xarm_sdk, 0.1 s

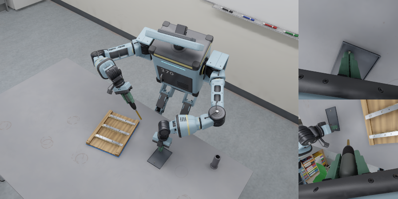R 476 -131 1017, -1 57 -82, 0 -82 -57, 31. L 532 133 775, 0 0 -100, -5 100 0, 1. Base. Camera 1515 462 2212, -65 -29 -70, -47 88 7
right.set_servo_cartesian([475.7, -130.6, 1017.3, -145.2, 0.3, 0.1])
right.set_gripper_position(237)
left.set_servo_cartesian([531.9, 133.4, 775.0, -179.9, -0.1, -177.4])
left.set_gripper_position(6)
base.move(0.0, 0.0, 0.0)

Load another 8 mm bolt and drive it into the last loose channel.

right.set_servo_cartesian([475.7, -130.7, 1018.0, -145.0, 0.3, 0.1])
right.set_gripper_position(0)
left.set_servo_cartesian([532.0, 133.5, 782.0, -179.8, -0.2, -177.4])
left.set_gripper_position(1)
base.move(0.0, -0.1, 0.0)
